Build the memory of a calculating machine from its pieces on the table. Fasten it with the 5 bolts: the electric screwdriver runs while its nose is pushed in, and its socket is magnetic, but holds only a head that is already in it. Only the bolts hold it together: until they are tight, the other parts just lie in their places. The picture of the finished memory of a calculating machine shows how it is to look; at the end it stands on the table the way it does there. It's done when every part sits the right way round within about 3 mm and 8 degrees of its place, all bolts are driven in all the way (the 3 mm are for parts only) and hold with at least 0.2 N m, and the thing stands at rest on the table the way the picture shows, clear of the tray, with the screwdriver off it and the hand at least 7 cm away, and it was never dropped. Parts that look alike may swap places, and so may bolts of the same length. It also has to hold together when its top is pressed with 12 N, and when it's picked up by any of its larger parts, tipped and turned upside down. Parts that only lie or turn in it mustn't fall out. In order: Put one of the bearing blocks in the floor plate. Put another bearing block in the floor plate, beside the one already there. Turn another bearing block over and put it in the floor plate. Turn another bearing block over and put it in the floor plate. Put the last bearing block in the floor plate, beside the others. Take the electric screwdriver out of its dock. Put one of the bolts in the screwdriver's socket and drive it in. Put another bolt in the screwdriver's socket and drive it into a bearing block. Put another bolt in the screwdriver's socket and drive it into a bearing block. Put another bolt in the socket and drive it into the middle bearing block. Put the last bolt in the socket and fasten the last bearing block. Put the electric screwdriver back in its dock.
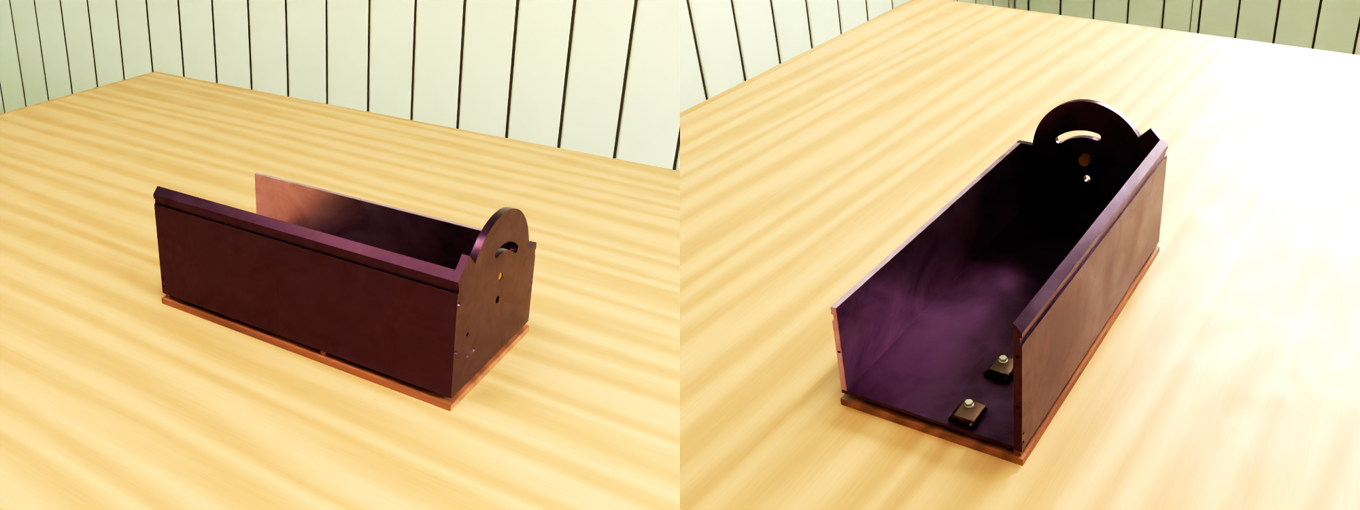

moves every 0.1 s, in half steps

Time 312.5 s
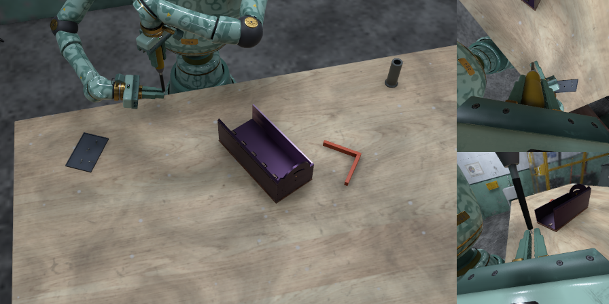C554 R434865573599517502502500400007e345844635 L433828573499600499442499419031e504793567

R487500501 L500484502
R474502498500500502500 L502470500
R457508492496498509500 L508456500
R443512487492498519500 L517454498
R428522474486496534500 L537470492
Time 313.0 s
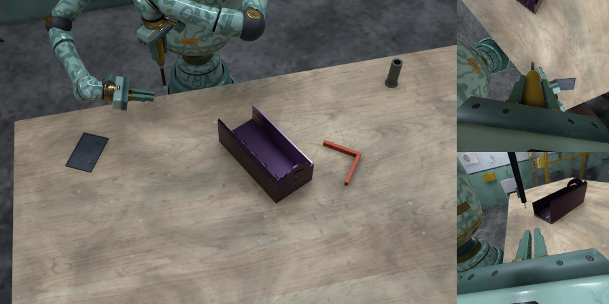C554 R424867571596526502503496400007e341840635 L436820573499600499442499419031e505786566

R416530463479492549500 L557496484
R410534453477490558500 L577518476e575528496
R407534450476488562500 L589534471
R404534452478484563500 L595540470e599532508
R401534455480482563500 L599538471
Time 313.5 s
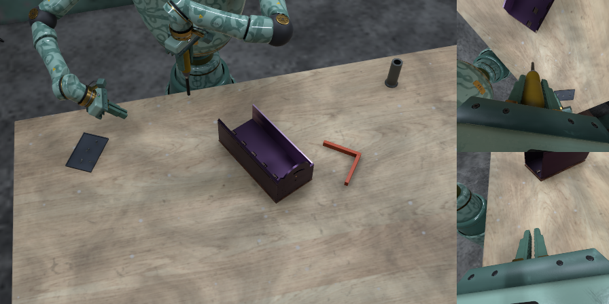C554 R399877559569572501521481404007e333826625 L458827565499600499442498419031e525791566

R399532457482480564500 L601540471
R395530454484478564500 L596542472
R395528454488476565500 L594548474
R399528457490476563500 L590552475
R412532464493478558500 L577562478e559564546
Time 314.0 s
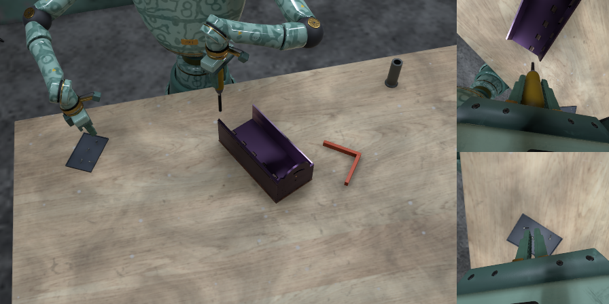C554 R374885548524597500547488413007e334816614 L480838559499600499442499419031e549802575

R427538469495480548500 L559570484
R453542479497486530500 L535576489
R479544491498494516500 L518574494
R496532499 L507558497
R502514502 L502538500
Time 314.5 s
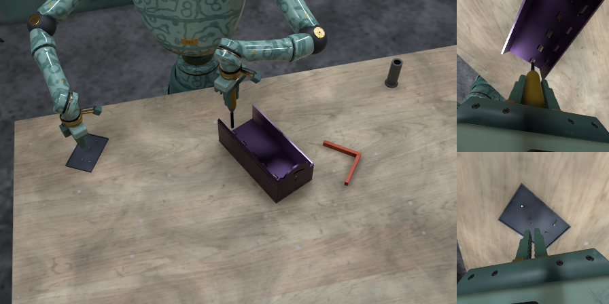C554 R363895543500600499557500418007e338817608 L490858556500600499442499419031e555819585

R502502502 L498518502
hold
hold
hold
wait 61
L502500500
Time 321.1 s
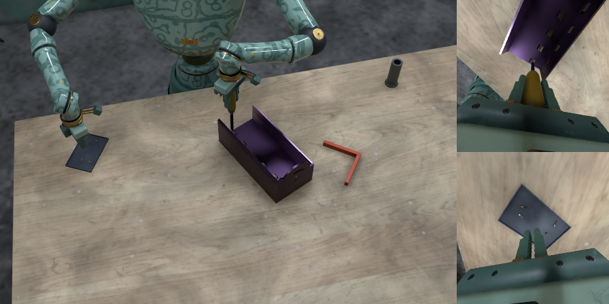C554 R363895543500600499557499418007e338818608 L489860556500600499442499419031e554820585

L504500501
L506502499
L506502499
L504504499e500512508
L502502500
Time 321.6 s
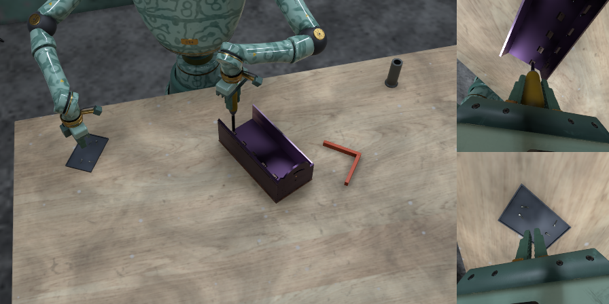C554 R363895543500600499557499418007e338818608 L491861555500600499442499419031e555822587

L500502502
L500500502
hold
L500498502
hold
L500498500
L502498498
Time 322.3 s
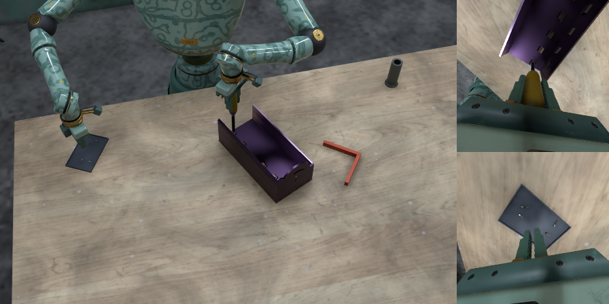C554 R363895543500600499557499418007e338818608 L491861555500600499442499419031e554823587

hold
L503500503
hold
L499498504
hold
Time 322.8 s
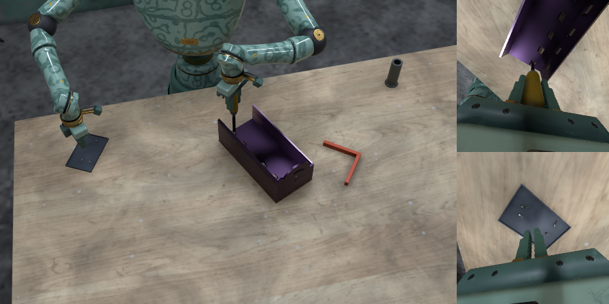C554 R363895543500600499557499418007e338818608 L491862556500600499442499419031e555823587

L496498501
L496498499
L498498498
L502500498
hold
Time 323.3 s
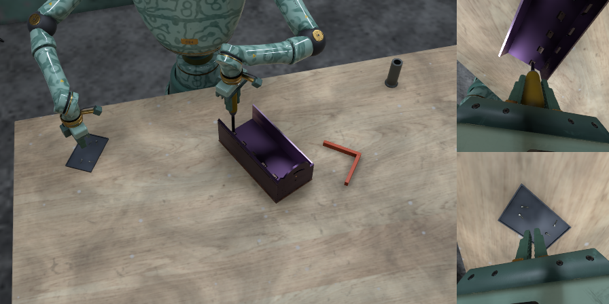C554 R363895543500600499557499418007e338818608 L490862555500600499442499419031e554823587

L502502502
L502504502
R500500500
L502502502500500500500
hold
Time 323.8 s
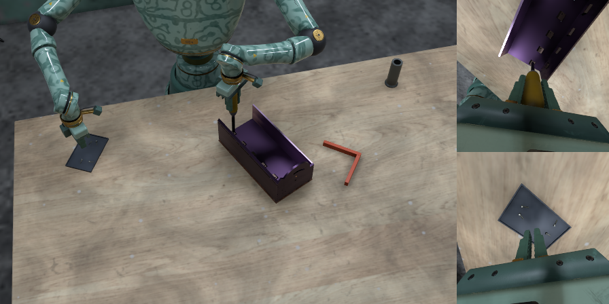C554 R363895543500600499557499418007e338818608 L491862555499600498442498419031e555823588

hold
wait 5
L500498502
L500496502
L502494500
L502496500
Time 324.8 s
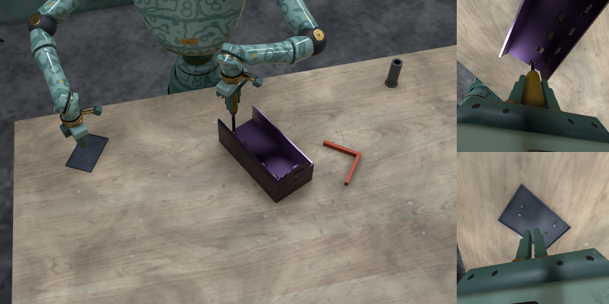C554 R363895543500600499557499418007e338818608 L491862555499600499442499419031e555823587

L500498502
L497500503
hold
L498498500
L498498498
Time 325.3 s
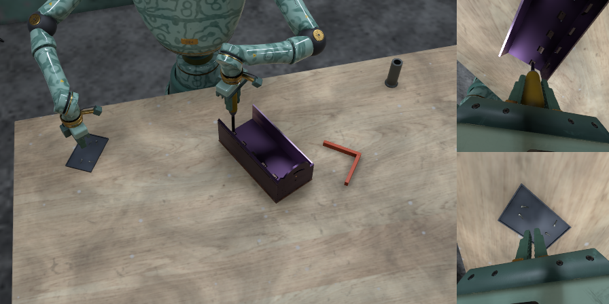C554 R363895543500600499557499418007e338818608 L490862555499600499442498419031e555823587

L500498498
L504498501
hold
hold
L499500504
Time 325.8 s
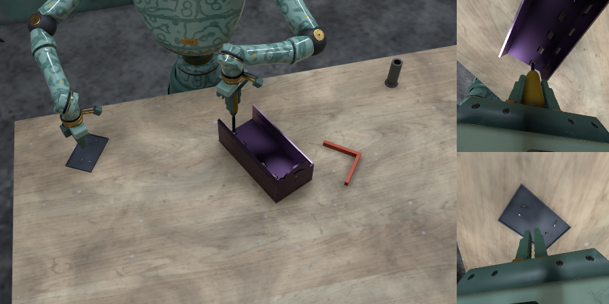C554 R363895543500600499557499418007e338818608 L491862555499600498442498419031e555823587

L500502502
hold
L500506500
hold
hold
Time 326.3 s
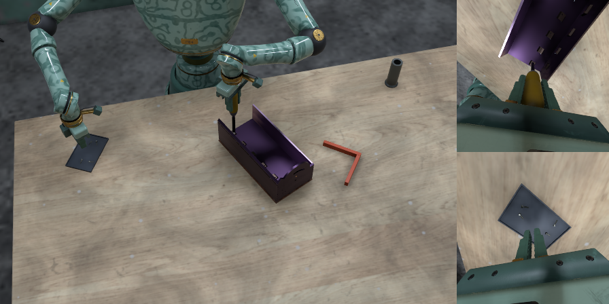C554 R363895543500600499557499418007e338818608 L491862555500600498442498419031e555823587

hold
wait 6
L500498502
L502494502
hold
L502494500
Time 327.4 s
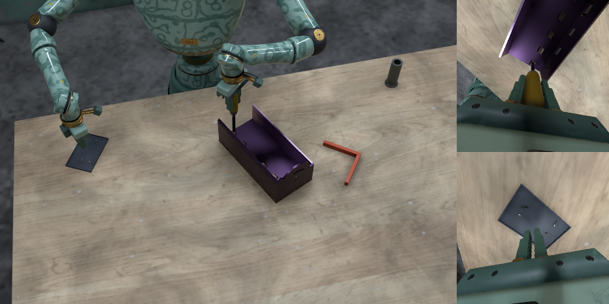C554 R363895543500600499557499418007e338818608 L491862555499600499442498419031e555823587

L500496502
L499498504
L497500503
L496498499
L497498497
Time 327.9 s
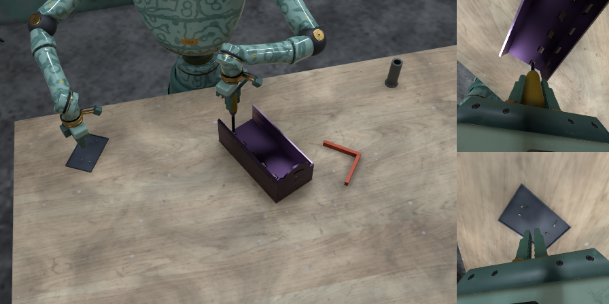C554 R363895543500600499557499418007e338818608 L491862556499600499442498419031e555823587

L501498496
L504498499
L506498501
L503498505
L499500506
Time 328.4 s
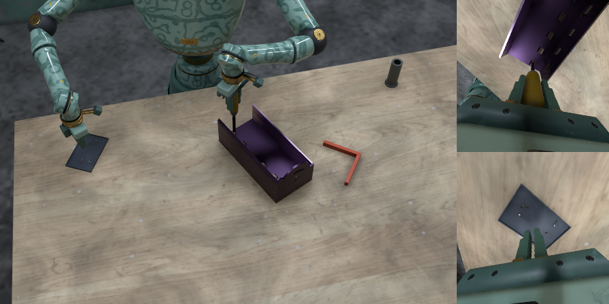C554 R363895543500600499557499418007e338818608 L491862555499600498442498419031e555823588

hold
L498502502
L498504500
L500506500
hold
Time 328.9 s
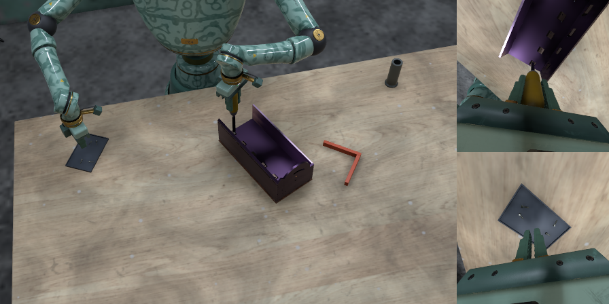C554 R363895543500600499557499418007e338818608 L491862555500600499442499419031e555823587

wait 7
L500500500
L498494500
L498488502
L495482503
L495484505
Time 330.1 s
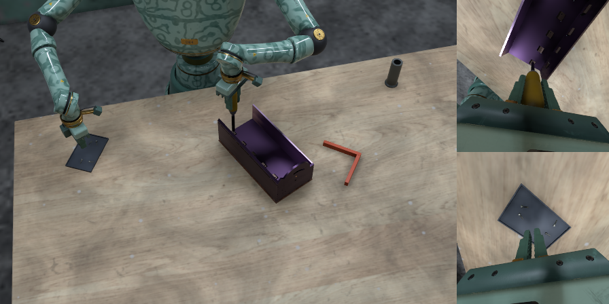C554 R363895543500600499557499418007e338818608 L490860556499600498442498419031e555821586

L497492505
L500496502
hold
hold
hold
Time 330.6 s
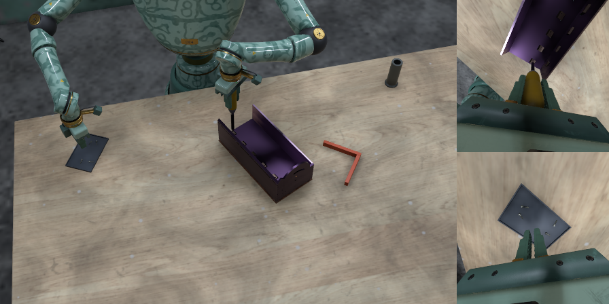C554 R363895543500600499557499418007e338818608 L490860556499600499442498419031e555821586

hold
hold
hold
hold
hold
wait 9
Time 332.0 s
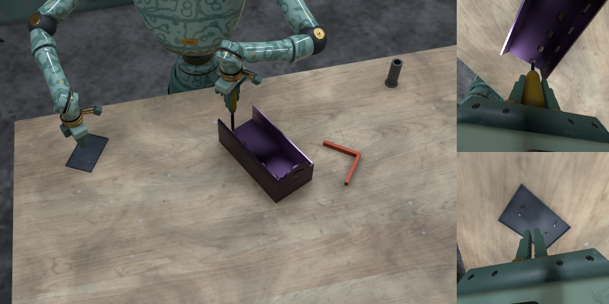C554 R363895543500600499557499418007e338818608 L490860556499600499442498419031e555821586

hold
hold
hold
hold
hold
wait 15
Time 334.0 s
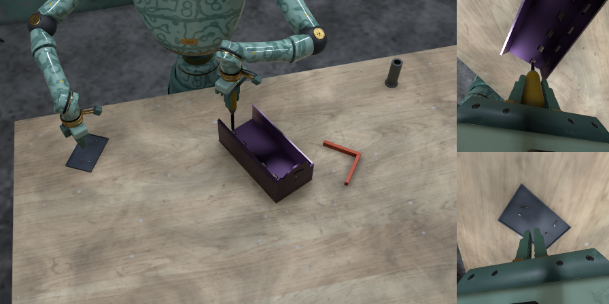C554 R363895543500600499557499418007e338818608 L490860556499600499442498419031e555821586

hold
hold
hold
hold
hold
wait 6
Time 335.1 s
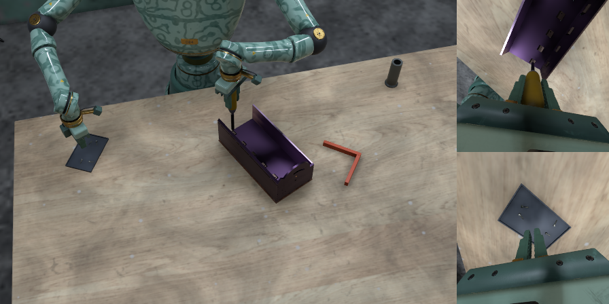C554 R363895543500600499557499418007e338818608 L490860556499600499442498419031e555821586

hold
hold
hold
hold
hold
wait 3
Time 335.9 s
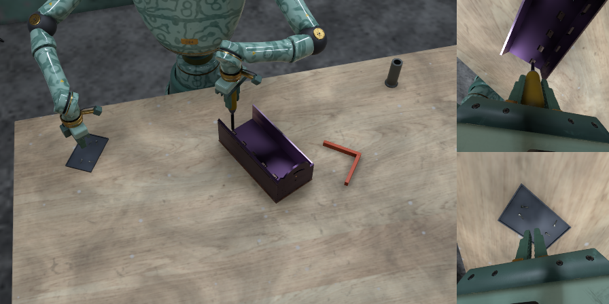C554 R363895543500600499557499418007e338818608 L490860556499600499442498419031e555821586

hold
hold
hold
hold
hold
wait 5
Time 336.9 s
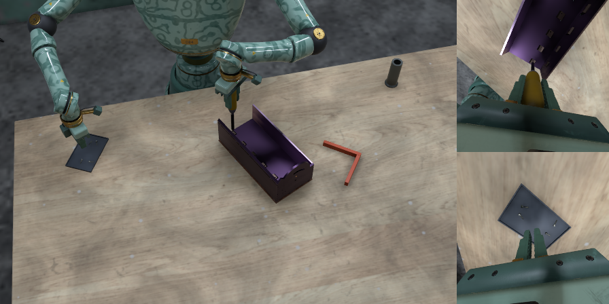C554 R363895543500600499557499418007e338818608 L490860556499600499442498419031e555821586

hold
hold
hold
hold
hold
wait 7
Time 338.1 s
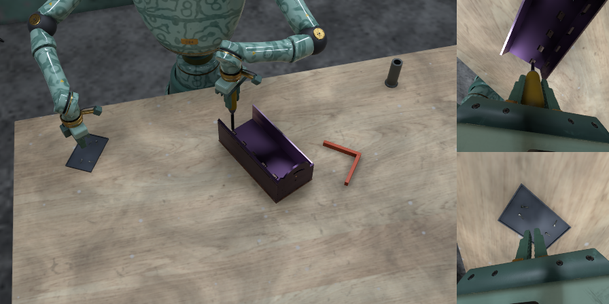C554 R363895543500600499557499418007e338818608 L490860556499600499442498419031e555821586

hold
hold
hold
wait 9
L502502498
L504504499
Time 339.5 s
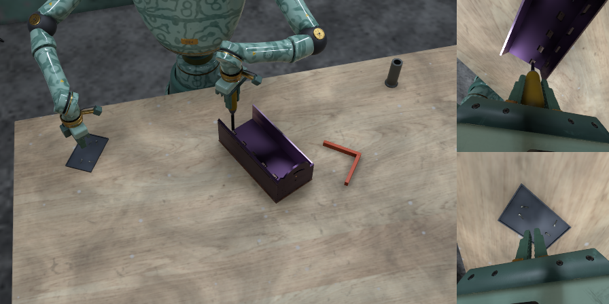C554 R363895543500600499557499418007e338818608 L490860556499600498442498419031e555821586

L504504499
L504502501
L502502500
L500502502
hold
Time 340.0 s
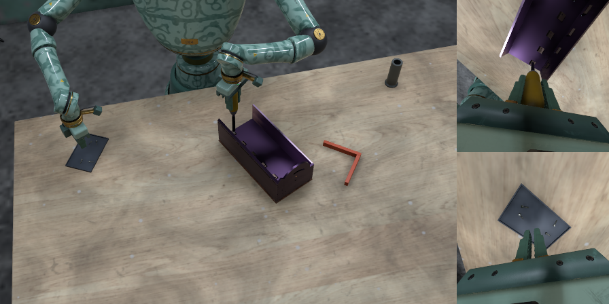C554 R363895543500600499557499418007e338818608 L491861556499600499442499419031e555822587

hold
L498498500
L498500500
L500500500
L502498500
L504498501
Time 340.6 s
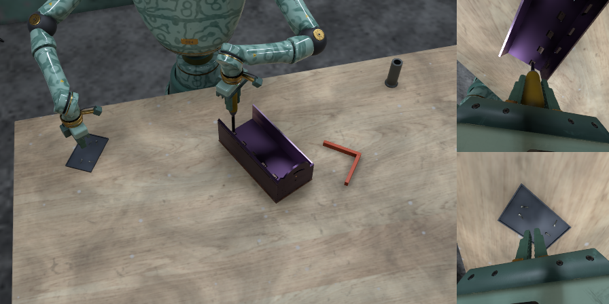C554 R363895543500600499557499418007e338818608 L491862555499600499442498419031e555822587

hold
L501498504
hold
L498500502
L498500500
